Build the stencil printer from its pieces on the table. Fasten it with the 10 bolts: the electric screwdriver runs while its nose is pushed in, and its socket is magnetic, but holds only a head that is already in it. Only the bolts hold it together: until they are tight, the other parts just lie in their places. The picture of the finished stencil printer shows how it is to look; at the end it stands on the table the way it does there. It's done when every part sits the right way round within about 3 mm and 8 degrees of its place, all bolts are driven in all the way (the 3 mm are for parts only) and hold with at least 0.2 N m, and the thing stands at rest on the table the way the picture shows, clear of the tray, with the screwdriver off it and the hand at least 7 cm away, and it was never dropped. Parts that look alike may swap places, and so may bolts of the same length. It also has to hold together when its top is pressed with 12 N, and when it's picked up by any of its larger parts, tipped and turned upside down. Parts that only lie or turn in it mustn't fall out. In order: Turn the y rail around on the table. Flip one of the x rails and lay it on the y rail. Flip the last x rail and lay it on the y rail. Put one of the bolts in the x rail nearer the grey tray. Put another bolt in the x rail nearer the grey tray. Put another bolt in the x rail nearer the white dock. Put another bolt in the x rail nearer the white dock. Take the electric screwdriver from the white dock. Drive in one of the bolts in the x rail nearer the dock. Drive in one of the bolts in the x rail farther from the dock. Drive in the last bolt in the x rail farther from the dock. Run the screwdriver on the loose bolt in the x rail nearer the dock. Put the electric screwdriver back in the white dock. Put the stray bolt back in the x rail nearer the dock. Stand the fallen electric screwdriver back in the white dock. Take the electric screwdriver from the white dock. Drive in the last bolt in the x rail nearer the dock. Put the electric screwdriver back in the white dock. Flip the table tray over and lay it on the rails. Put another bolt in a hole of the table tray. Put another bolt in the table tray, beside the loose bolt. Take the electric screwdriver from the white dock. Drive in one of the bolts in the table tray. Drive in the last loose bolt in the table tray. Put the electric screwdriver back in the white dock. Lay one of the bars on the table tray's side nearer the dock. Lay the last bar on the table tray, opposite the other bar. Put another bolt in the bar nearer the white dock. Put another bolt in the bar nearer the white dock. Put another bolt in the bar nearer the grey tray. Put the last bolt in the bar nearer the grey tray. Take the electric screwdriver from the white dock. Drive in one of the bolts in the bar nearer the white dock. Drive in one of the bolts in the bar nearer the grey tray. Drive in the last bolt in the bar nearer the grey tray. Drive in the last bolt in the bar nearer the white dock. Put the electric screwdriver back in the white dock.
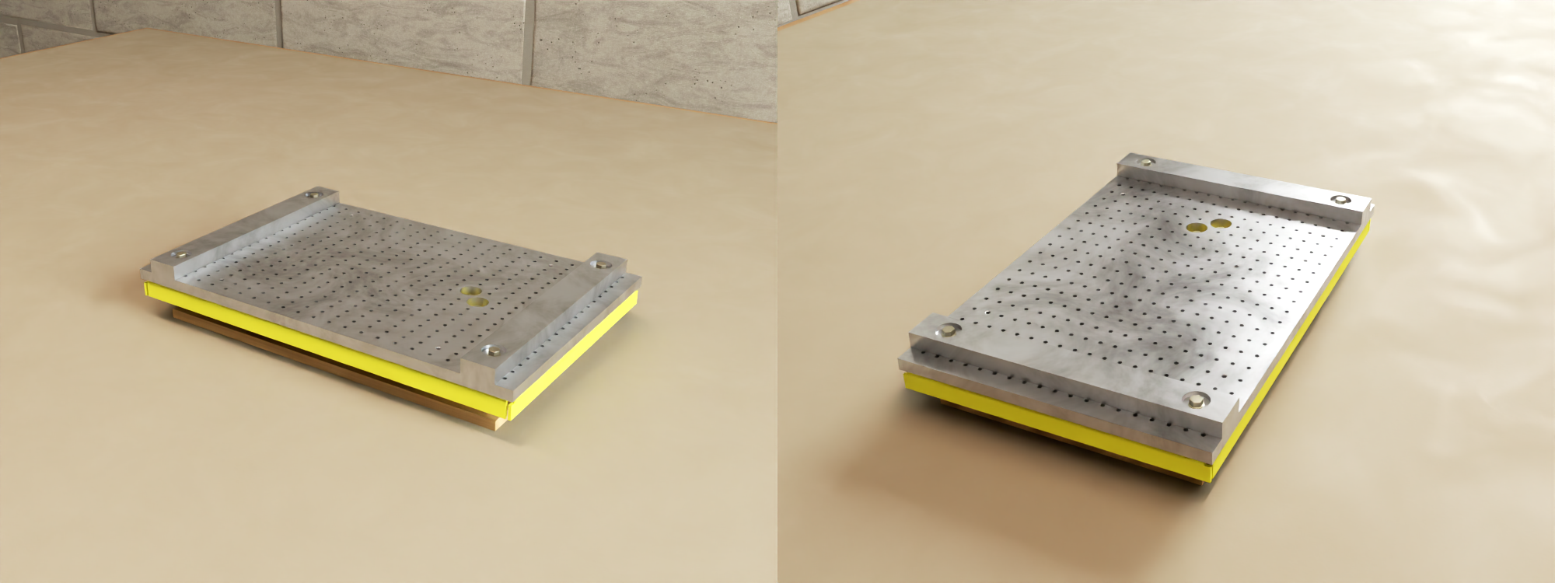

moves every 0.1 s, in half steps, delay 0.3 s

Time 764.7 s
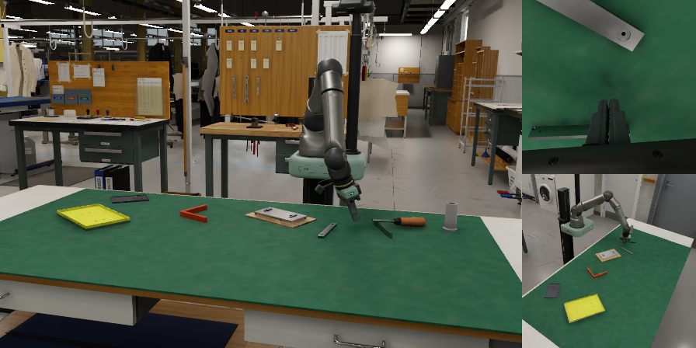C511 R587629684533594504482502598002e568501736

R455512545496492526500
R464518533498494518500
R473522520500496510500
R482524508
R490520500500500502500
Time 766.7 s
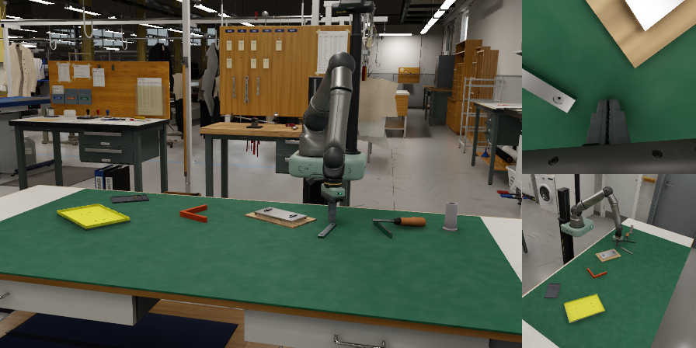C511 R569636699500600499472501596002e578497740

hold
R500498500
R500494500
R500488502500500502500
R500482502499500504500
R502480500498500510500
R504480501496500516505
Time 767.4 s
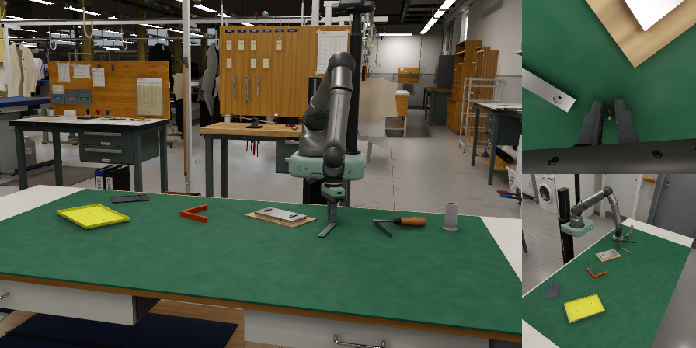C511 R569635699500600499472501596014e578496741

R506484501493500523500
R506488501491500529497
R510492502492500533500
R510492502492500535500e635542546
R510492502489500537500
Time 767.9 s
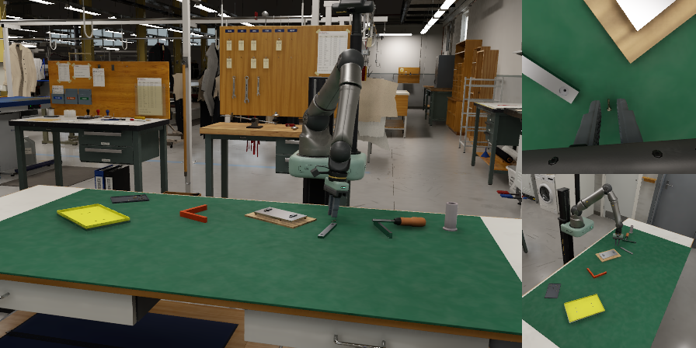C511 R570630700488599495472501596019e590494746

R512494503489500537500
R510494502489500537500
R508494502489500537503
R510494502489500537500
R510496500491500537500
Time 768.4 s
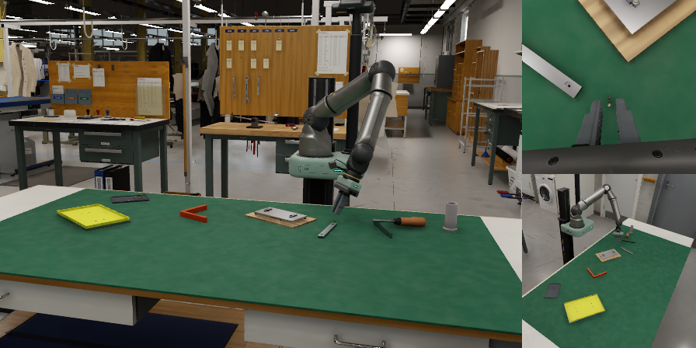C511 R572628700458590487472500596016e624505759

R508496502491500537500
R508496502489500537500
R506498501490498533500
R502506499492498527500
R498512500493500521504
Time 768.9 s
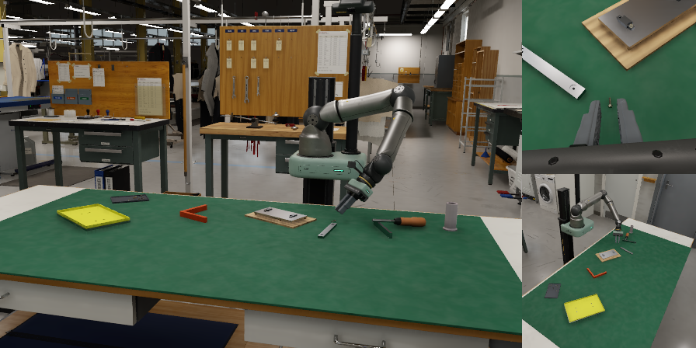C511 R575626701430568480472499596019e648530776

R498516500496500516500
R496514499498500510497
R494512499
R496508499
hold
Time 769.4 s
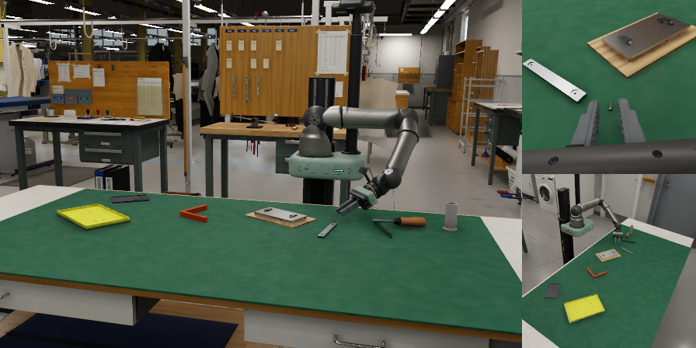C511 R575628701416548475471500596023e655551786

R500502500
hold
hold
hold
hold
hold
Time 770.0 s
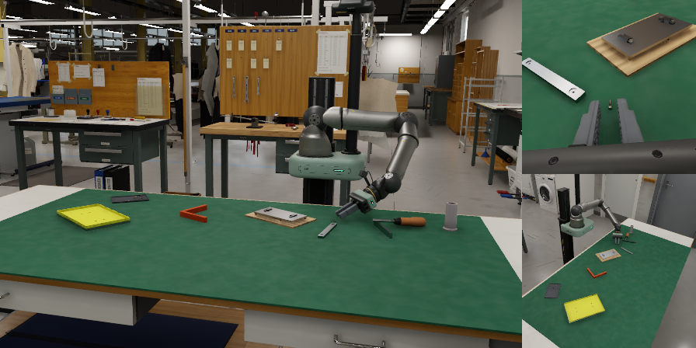C511 R575630701415547475471500596020e655554786

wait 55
R498502500500500500503
R494504499
R488508497500500500490e497512493
R485512494
R485512494
R488512497500502500500
R494512499
R498508500
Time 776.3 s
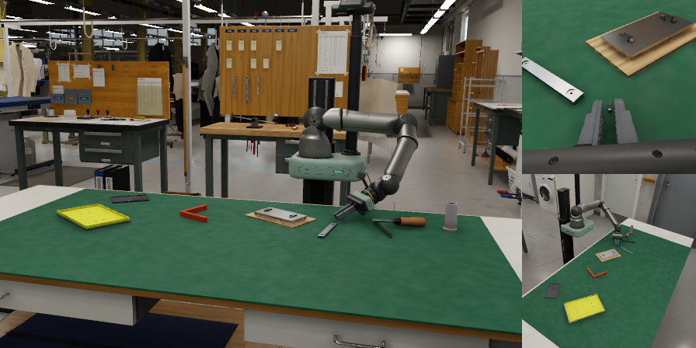C511 R572632700415547475471500596013e655556784

R498506500500500500503
hold
R498506501500500498495
hold
hold
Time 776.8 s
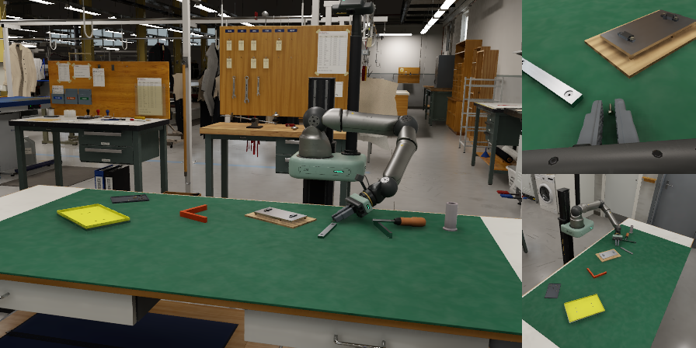C511 R571634699415546475472500596016e654558783

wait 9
R498504500
R498502500
R500500500
hold
hold
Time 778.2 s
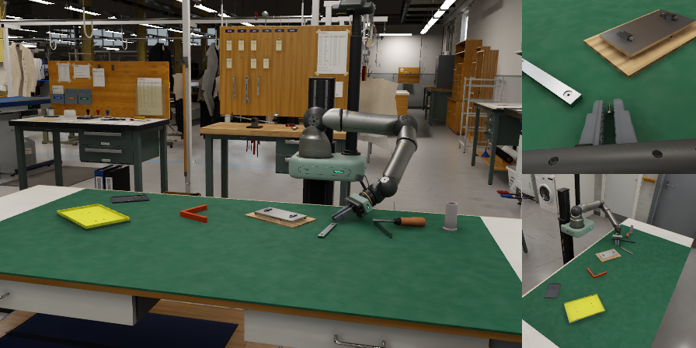C511 R571634700415547476472500596011e654557783

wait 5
R500500500500500500489
hold
hold
hold
hold
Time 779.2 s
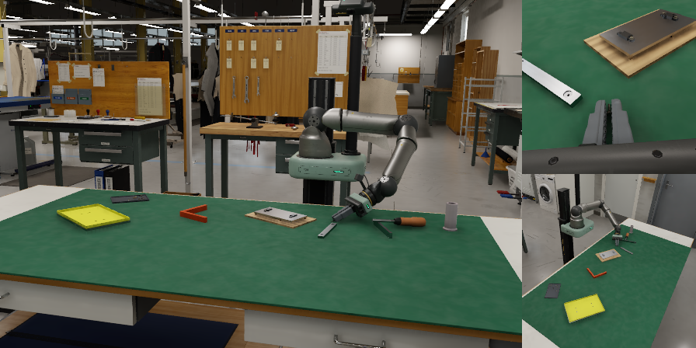C511 R571634700415547475472500596006e654557783

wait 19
R500498500
R500494500
R500486500
R498480500501500496500
R494474501500500492500
R489470502497502485500
R485466501497502479500
R482464500498502475500
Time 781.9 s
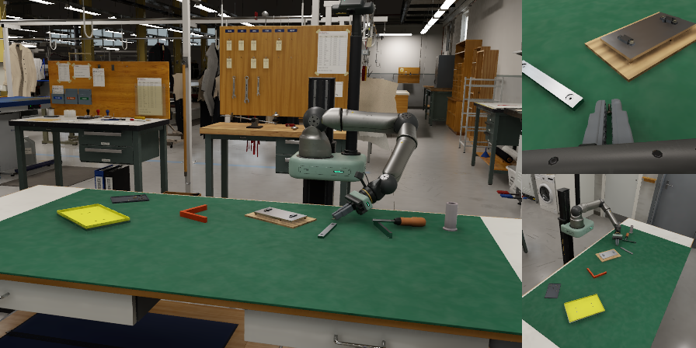C511 R571631700416548475472500596006e654554783

R480464499497504470500
R478464499496506466500
R474466496498506465500
R472468496499506463500
R472474497499506463500
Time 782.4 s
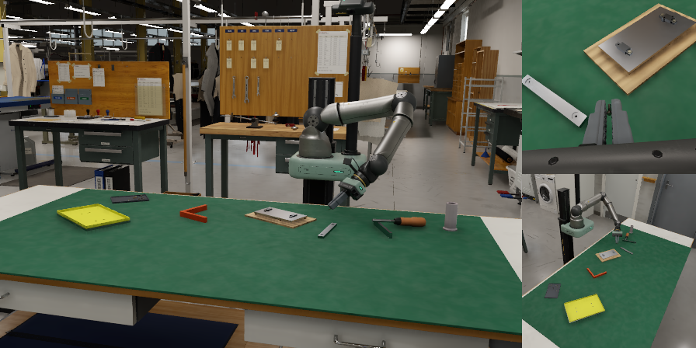C511 R566621700427564476475508596006e648530776

R469480499500506463500
R466486498500508463500
R460490497500508463500e364426466
R460494497502508464500
R460498497504508464500
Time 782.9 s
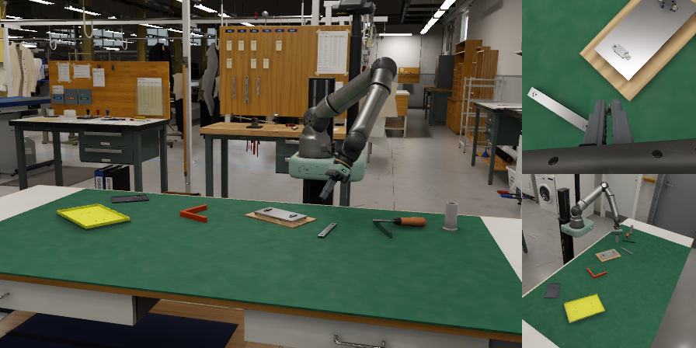C511 R559613699452585478485517597006e620497764

R458500496504510464500
R458500496504510464500
R458502496504510464500
R460506497504510464500
R462510497506510465500
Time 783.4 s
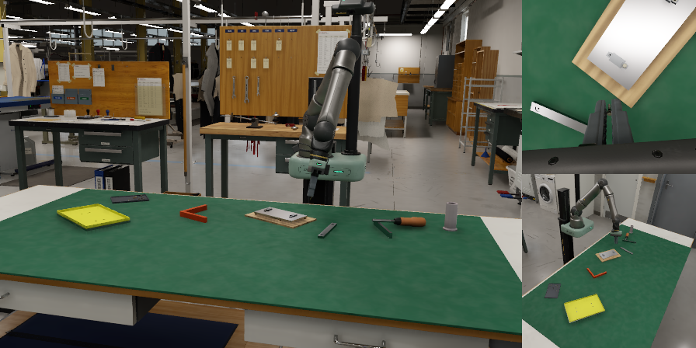C511 R547612698482597483500517599006e582482756

R462512497508508465500
R466516498507508469500
R471524499506508473500
R480530499505506481500
R484532500503504486500
